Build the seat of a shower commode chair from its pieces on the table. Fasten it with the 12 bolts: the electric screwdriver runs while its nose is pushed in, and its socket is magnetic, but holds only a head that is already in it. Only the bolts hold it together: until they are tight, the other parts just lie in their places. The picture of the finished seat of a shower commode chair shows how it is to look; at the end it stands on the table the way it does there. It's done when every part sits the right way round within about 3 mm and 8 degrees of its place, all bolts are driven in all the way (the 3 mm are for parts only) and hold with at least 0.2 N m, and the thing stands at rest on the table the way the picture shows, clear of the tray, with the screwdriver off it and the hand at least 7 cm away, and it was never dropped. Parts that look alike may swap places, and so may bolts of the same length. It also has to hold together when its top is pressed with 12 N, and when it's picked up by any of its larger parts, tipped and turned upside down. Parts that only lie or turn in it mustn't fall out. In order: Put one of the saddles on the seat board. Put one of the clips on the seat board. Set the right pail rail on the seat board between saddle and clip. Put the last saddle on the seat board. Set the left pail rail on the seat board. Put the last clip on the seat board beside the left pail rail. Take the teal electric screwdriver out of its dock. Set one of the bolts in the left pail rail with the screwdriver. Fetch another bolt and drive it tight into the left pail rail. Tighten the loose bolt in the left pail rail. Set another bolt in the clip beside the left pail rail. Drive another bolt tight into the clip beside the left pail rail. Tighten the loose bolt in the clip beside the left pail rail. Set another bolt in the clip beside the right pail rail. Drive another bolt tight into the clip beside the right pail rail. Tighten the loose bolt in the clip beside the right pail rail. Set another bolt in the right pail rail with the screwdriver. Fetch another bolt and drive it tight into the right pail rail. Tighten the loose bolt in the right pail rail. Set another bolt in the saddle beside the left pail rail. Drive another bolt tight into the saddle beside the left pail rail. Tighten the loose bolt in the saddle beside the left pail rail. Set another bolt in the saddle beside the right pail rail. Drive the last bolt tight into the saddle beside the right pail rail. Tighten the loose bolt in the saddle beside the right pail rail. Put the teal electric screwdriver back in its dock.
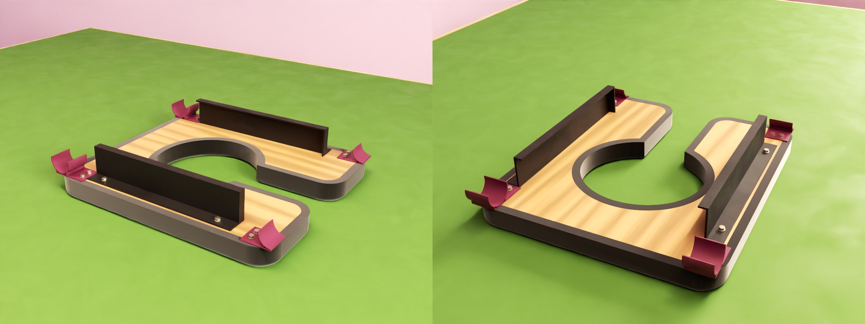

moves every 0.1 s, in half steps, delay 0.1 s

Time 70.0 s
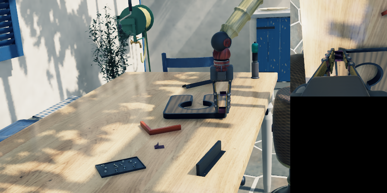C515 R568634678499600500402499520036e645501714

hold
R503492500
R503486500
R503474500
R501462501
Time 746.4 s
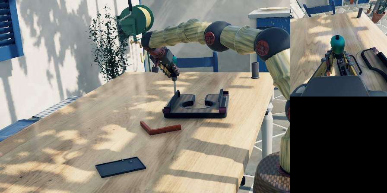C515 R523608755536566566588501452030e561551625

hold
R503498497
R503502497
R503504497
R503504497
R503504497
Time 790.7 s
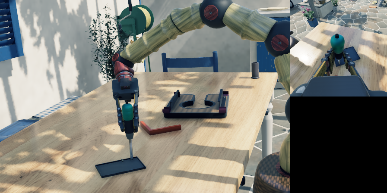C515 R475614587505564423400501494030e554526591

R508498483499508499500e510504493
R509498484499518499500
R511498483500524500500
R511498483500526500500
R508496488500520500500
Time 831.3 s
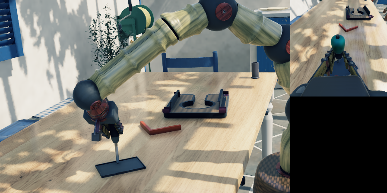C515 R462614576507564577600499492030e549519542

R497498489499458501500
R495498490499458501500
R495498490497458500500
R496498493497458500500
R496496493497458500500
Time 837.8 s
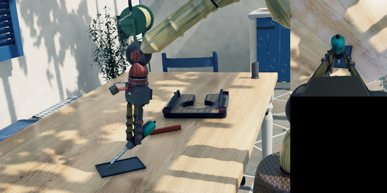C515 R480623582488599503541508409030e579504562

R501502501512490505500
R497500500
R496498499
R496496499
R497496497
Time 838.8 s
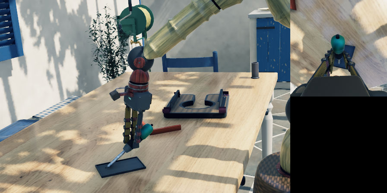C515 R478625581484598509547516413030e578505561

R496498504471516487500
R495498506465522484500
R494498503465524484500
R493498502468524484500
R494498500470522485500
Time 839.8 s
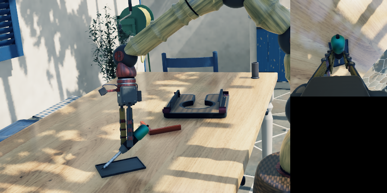C515 R474626581496597477525479406030e566509570

R497498494533476514500
R497498494527480512500
R497496497519486506500
R497496497510492501500
R497496497
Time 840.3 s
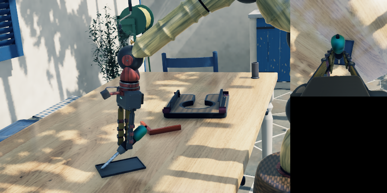C515 R472626579487599501543507410030e572506563

R497496500
R499494501500500500500
R497492500
R499490499
hold
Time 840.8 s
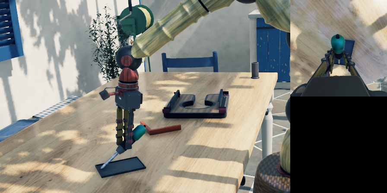C515 R472625579488599503545508411030e571507562

R497492500
R500490500
R503486500
R508480500
R515476498
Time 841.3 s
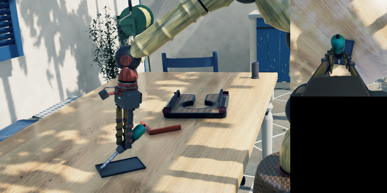C515 R472625579488599503545508411030e571506562

R519478491
R516484485
R508490488
R504494496
hold
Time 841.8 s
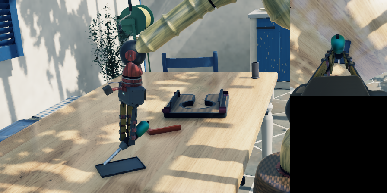C515 R475621576487599503545508411030e576504561

hold
hold
hold
hold
hold
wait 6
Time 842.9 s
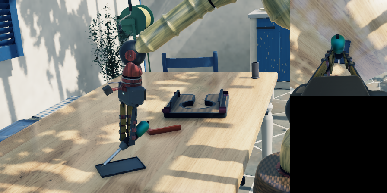C515 R475621576487599503545508411030e576504561

hold
hold
hold
hold
hold
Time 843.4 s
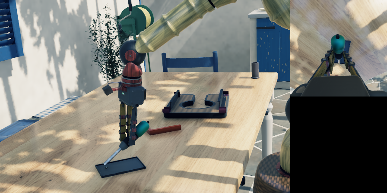C515 R475621576487599503545508411030e576504561

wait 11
R503492506500498500500
R506486514499494501500
R512476531497486503500
R523468549499480504500
R532464568497476506500
R540464584497474506500
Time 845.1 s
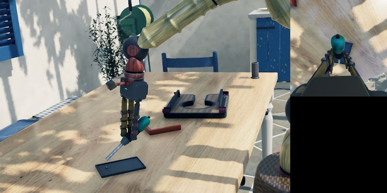C515 R477618582485599500553508415030e580503563

R544468590500474506500
R547474593502474507500
R549478595503474508500
R550478596503476508500
R551480594505476510500
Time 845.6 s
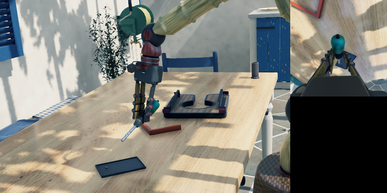C515 R488611606479598494571512430030e589501567

R554482592506478508500
R556484590506478508500
R554484592507478510500
R556486593507478510500
R557484591510480510500
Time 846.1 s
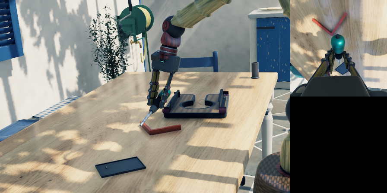C515 R502607630471595493582521447030e594500572

R558484590510480510500
R558480587513480509500
R558480587513480509500
R558480587513480509500
R558482587515480511500
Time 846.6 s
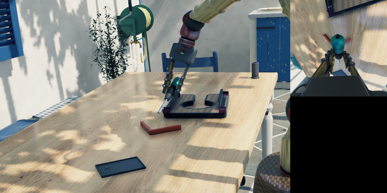C515 R517604655463593495588534466030e598501578

R557480586516480509500
R558480584519480509500
R558480584519482509500
R560480586520482511500
R561478587522482509500
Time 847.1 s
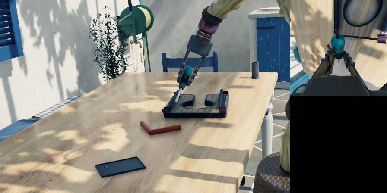C515 R532600678454589499588545488030e600503586

R562478583523482508500
R562478580524482506500
R564476578527482506500
R565476580527482506500
R568476580528484505500
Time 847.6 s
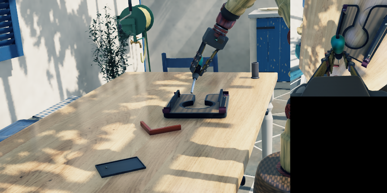C515 R550594703446584510584552517030e606507598

R566476578531484505500
R566478576533484503500
R566480576534484502500
R568484574538484497500
R572486572542482496500
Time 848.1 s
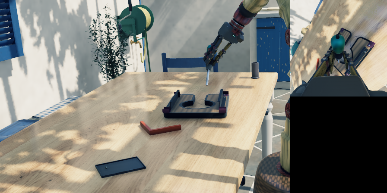C515 R568590725441578523578545544030e612511606

R572492567548482493500
R569500561551482490500
R554516545549486486500
R536532528546488486500
R522544512536492487500
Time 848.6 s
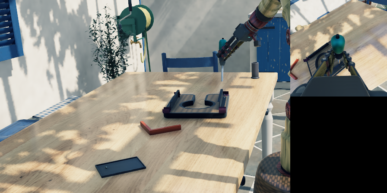C515 R583591740442569543571518568030e616515609

R511548502522496491500
R506542497511498494500
R501532496
R501520496
R498510496
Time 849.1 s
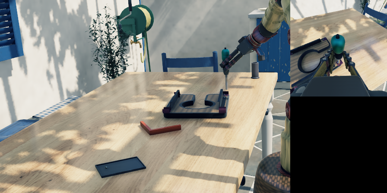C515 R586603742445565553569499573030e617518608

hold
hold
hold
R503496497
hold
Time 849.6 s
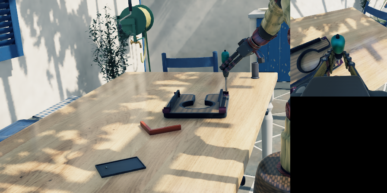C515 R586605742445565553569499572030e617519608

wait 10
R503498497
R503500497
R503500497500500503500
R503498497
R500498497
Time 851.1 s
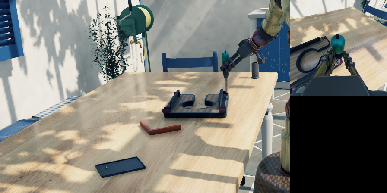C515 R586606742444564553569500572030e617520609

R498498496
R498498496
hold
R501496496
R503496497
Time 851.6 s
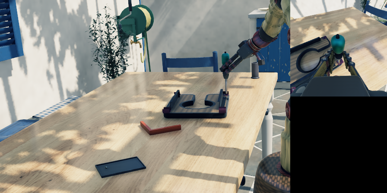C515 R586607741444564553569500573030e617520609

hold
R504496498
R503496500
R500496500
hold
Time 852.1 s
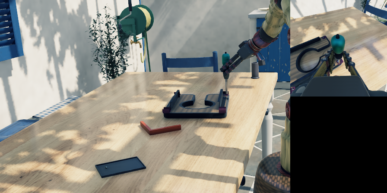C515 R586607742444564553569500572030e617520609

R500496497
R501496496
hold
R503496497
R503498497
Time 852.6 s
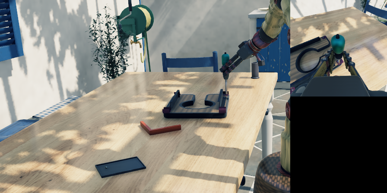C515 R586608742444564553569500572030e617520609

R503498497
hold
R501496499
hold
R500498497
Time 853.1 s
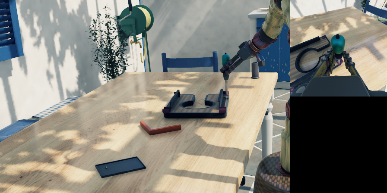C515 R586608742444564553569500572030e617521609

hold
R501498496
hold
R503498497
hold
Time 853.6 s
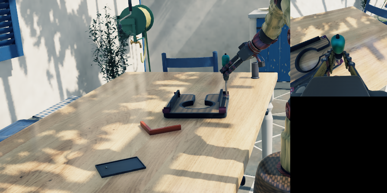C515 R586609742444564553569500573030e617521610

hold
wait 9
R501496499
R500492497
R500486497
R500482497
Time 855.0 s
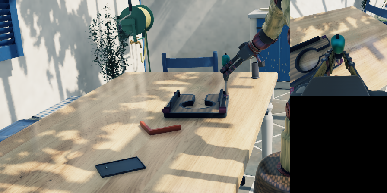C515 R586609742444564552569501572030e617521610

R503478497
R501480496
R501482496
R500486497
hold
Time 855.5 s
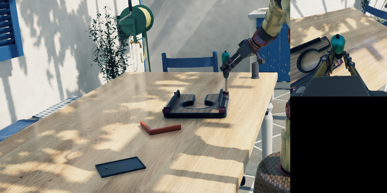C515 R586606741444564553569500572030e617520608

hold
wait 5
R503492497
R503484497
R500468494499500501500
R497450492494498500500
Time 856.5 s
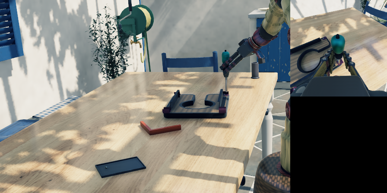C515 R586605742444564553569500572030e617519608

R490438485487496502500
R478436474480492506500
R463446460473492508500
R450460448469492507500
R438474437469492504500
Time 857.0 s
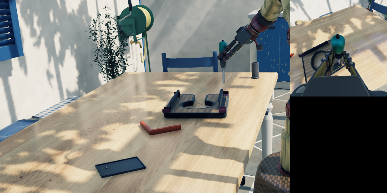C515 R581591737440569541566513574030e616514607

R431482430470492502500
R431488427475494501500
R431494425476496499500
R431496425476496497500
R431496425477496495500
